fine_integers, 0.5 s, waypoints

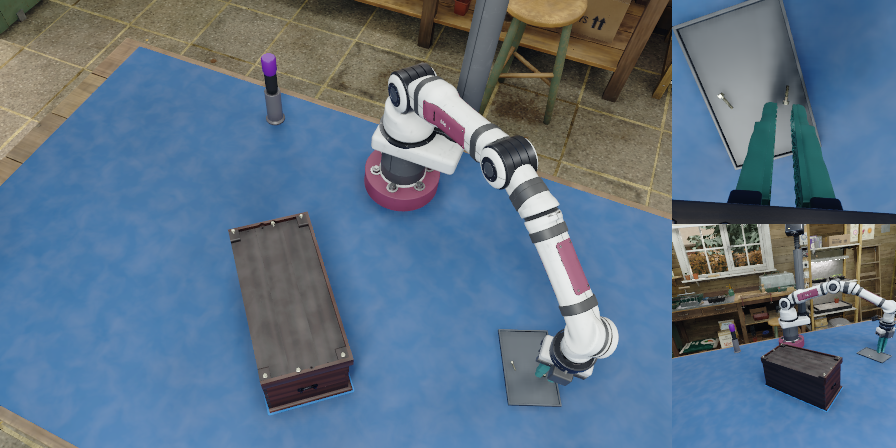R 331 409 32, -14 0 -99, -2 100 0, 12. Camera 835 221 1068, -51 -24 -82, -42 91 0
33104,40899,3177,225,-30032,54,1212

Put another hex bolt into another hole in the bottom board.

33033,40972,1513,214,-30029,36,1217
